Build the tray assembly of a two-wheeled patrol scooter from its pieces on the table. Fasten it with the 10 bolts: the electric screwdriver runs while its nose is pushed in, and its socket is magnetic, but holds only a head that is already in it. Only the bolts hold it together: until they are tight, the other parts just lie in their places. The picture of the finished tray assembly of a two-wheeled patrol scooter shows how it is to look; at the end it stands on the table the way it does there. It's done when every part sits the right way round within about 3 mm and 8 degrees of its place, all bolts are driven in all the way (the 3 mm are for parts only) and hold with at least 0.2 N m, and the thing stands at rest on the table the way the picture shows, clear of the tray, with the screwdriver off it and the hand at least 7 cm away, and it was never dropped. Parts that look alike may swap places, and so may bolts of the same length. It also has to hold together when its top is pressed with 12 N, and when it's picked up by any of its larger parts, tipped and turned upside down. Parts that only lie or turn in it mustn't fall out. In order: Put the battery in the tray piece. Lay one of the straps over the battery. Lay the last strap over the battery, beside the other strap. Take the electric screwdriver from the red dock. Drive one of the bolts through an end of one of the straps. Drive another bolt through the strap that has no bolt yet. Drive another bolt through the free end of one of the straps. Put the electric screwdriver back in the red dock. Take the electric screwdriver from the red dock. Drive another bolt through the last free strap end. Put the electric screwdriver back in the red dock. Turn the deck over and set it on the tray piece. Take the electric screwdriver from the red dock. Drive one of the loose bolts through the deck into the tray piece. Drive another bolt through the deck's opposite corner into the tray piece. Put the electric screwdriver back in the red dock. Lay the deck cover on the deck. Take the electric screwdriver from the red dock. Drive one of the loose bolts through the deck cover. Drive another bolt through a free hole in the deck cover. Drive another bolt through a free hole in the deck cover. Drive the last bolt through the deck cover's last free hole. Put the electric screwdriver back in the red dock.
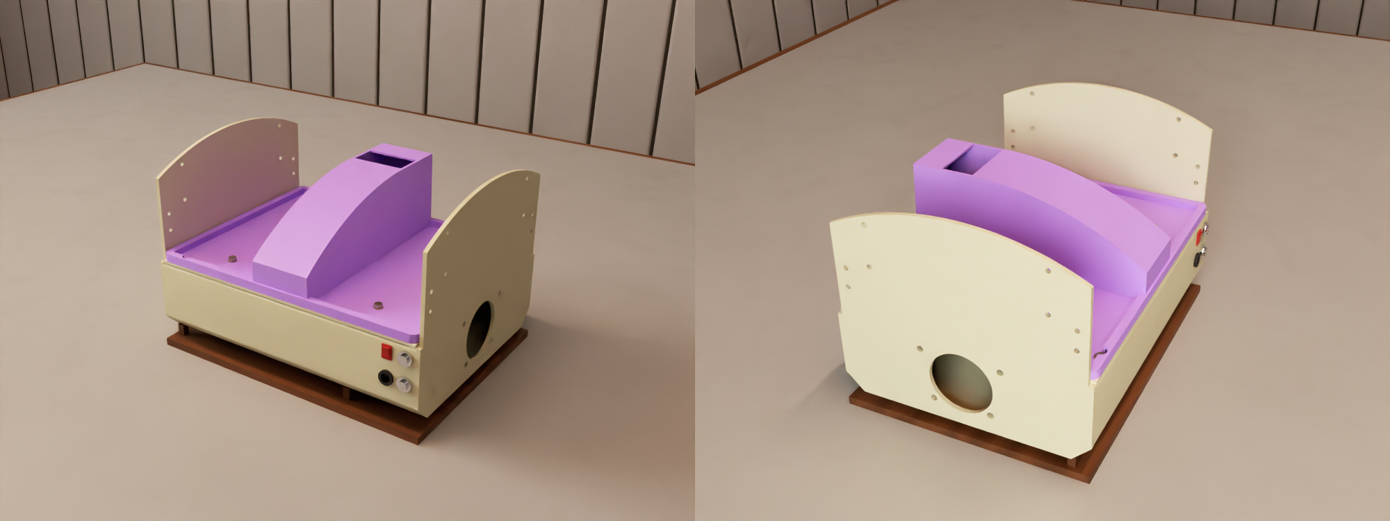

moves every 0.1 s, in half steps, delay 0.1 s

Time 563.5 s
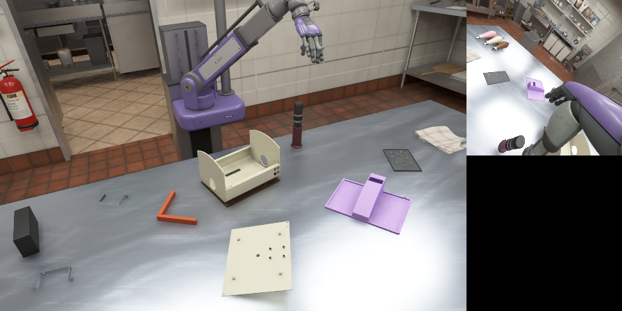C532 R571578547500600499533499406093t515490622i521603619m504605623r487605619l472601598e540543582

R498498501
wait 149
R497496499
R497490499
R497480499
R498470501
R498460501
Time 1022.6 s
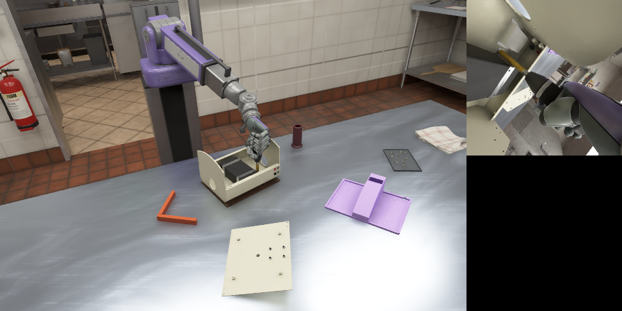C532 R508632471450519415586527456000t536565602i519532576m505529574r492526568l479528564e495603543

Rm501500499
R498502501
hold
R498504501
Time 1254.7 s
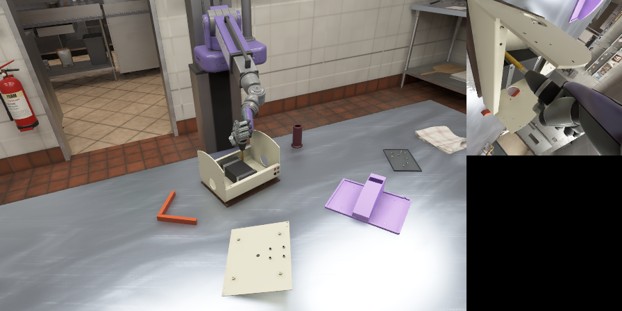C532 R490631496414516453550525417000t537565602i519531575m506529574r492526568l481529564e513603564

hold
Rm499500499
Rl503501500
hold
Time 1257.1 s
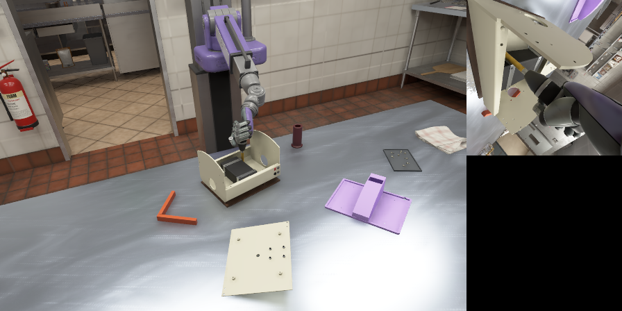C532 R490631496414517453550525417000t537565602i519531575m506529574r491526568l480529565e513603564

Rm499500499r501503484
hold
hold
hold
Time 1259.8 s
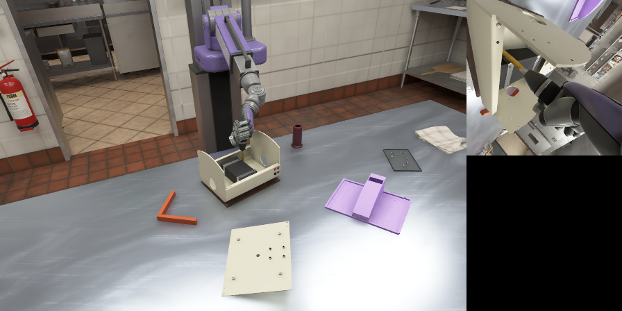C532 R490630496413516453550525417000t537565602i519531575m506529574r492526568l481529565e514603564

R501500504
R499500504l505502497
R497498505l504502498
hold
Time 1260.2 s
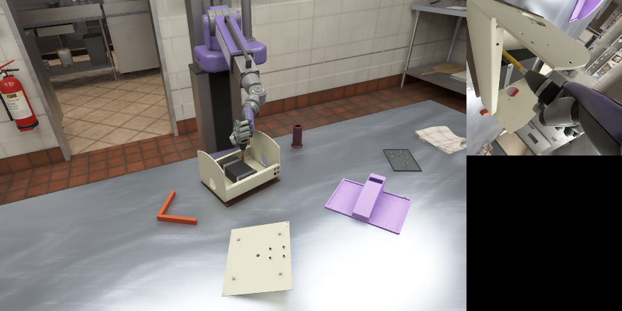C532 R491630496413515452550524417000t537565602i519531575m505529574r492526568l481529565e514603564

R497498503m501500499
R494500502l503501498
hold
R496498499
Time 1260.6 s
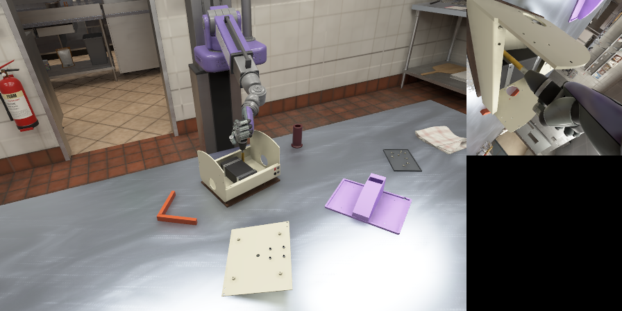C532 R490630496413516453550524417000t537565602i519531575m506529574r492526568l481529565e514603564

Ri500499477
R499498498
Rl504501497
Rt496510494l503501497
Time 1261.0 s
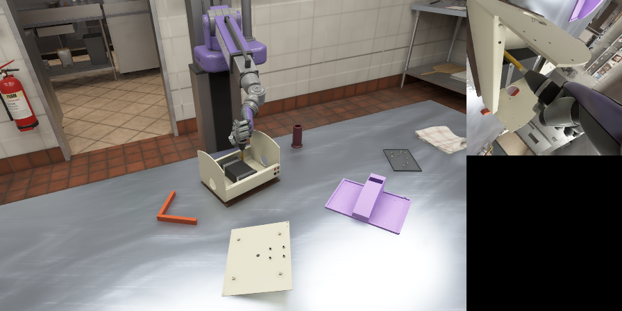C532 R490630496413516453550525417000t537565602i519531575m506529574r492526568l481529565e514603564

R500498500
R502498499l504501497
hold
R501500502
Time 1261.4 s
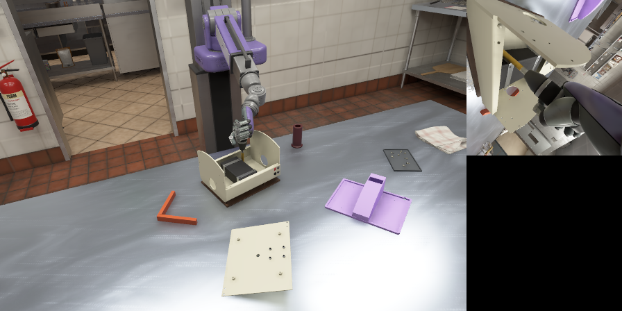C532 R491630496413516452550525417000t536565602i519531575m506529574r492526568l481529565e514603564

Rl503501497
R499498504t497510494l504501497
Rr499503485
R497498503
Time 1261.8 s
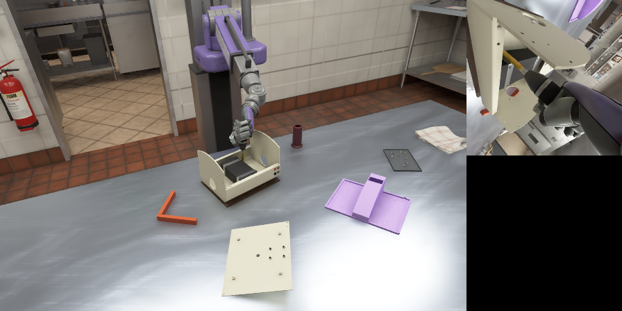C532 R491630496413516452550525417000t536565602i519531575m506529574r492526568l481529564e514603564

Rt498510493m500501498l503501497
R496500501i501499477
Rl504501497
R498498501m500500499
R500498500
hold
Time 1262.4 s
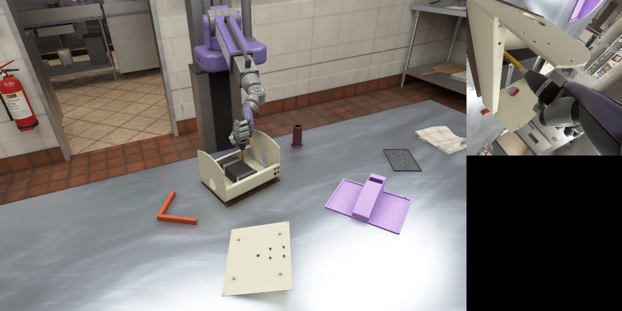C532 R490630496413516453550525417000t537565602i519531575m506529574r492526568l481529564e514603564

hold
hold
hold
hold
hold
Rm500499499
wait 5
R498500501
hold
R498502501m500500499
hold
R498502501
R498502501
R497504499
hold
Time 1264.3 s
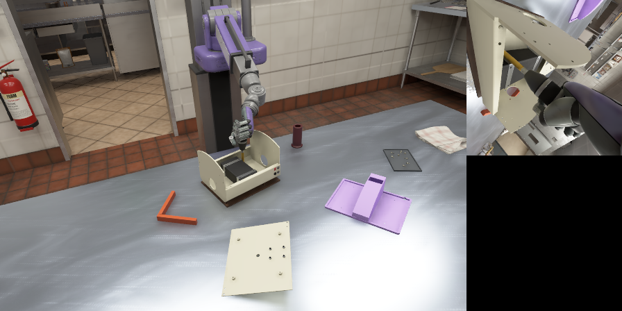C532 R490631496413516453550525417000t537565602i519531575m506529574r492526568l481529564e514603564

R498502501
Rr500503485
Rm500501499
hold
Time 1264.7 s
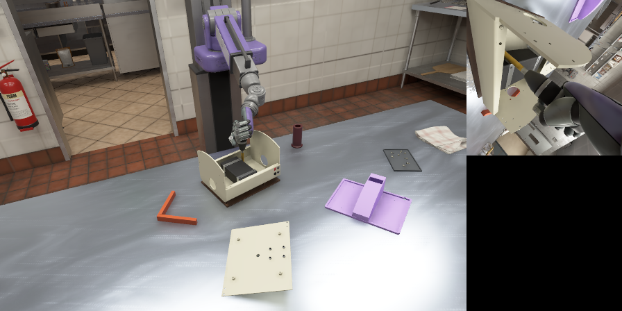C532 R490631496413516453550525417000t537565602i519531575m506529574r492526568l481529564e513603564

Rl503501497
hold
hold
Rm500500499r499503485
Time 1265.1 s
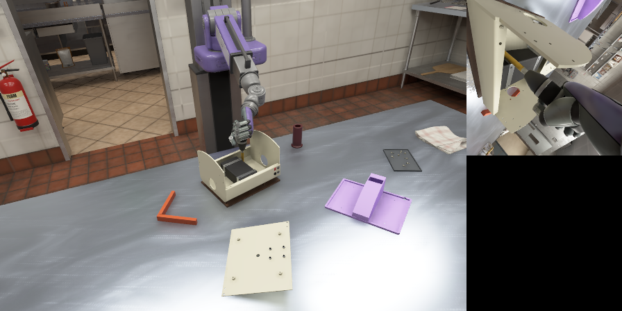C532 R490631496413516453550525417000t537565602i519531575m505529574r492526568l481529564e514603564

hold
R497502499
hold
R498504501t497510494m500499499
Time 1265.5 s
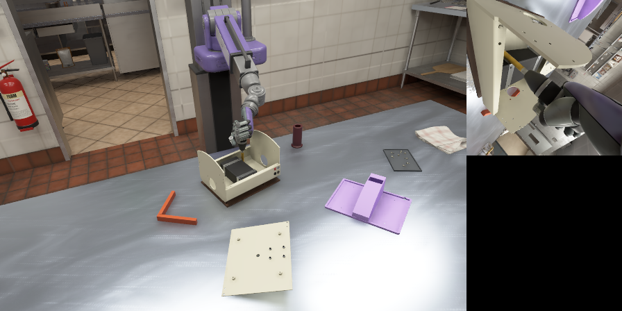C532 R490631496414517453550525417000t537565602i519531575m505529574r492526568l481529565e513603564

hold
hold
hold
hold
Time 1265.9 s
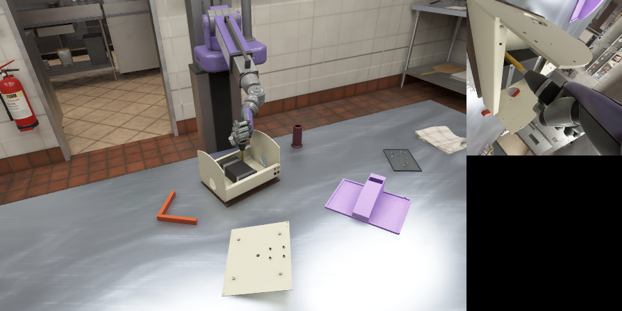C532 R490631496414517453550525417000t537565602i519531575m505529574r491526568l481529565e513603564

hold
hold
Rr500503485
R500504500
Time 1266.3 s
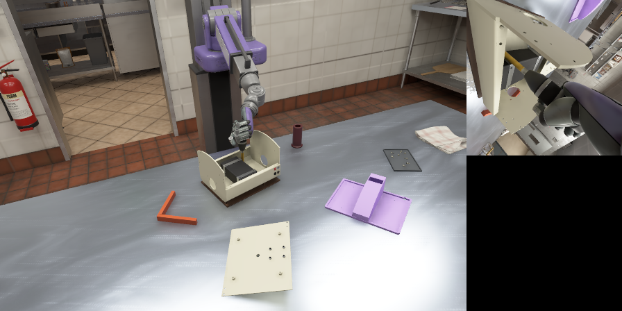C532 R490631496414517453550525417000t537565602i519531575m505529574r492526568l481529565e513603564

hold
hold
hold
hold
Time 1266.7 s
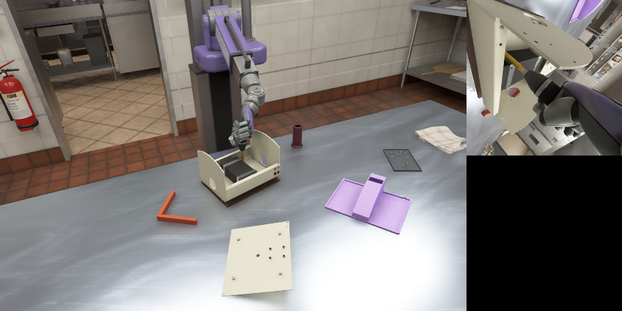C532 R490631496414517452550525417000t537565602i519531575m505529574r492526568l481529565e513603564

hold
hold
hold
hold
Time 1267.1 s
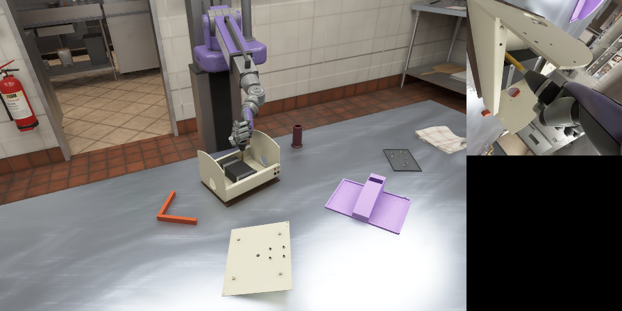C532 R490631496414517453550525417000t537565602i519531575m505529574r492526568l480529565e513603564

hold
hold
Rm500500499
hold
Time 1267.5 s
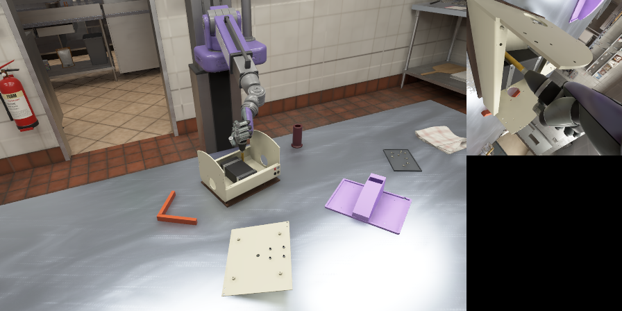C532 R490631496414517452550525417000t537565602i519531575m505529574r492526568l480529565e513603564

hold
hold
hold
R500498500
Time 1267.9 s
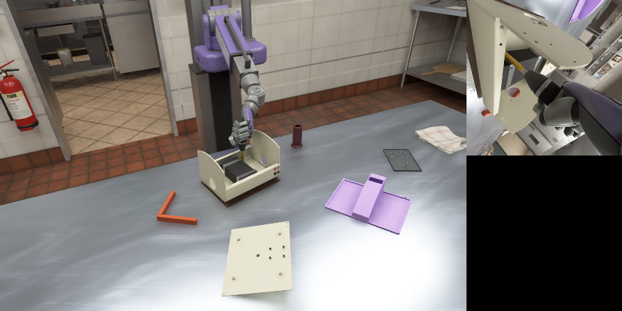C532 R490631496414517452550525417000t537565602i519531575m505529574r492526568l480529565e513603564

R501492502l504500496
hold
hold
Rm500501498
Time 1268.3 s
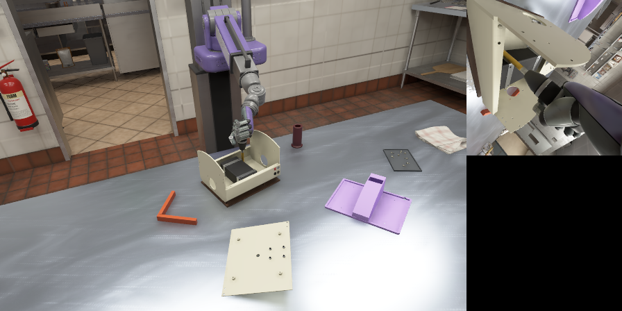C532 R490630496413516452550525417000t537565602i519531575m505529574r492526568l481528564e514603564

hold
hold
Rl503501496
Rm500500499
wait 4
R497498499m500499499
hold
R499498498
hold
R502498499
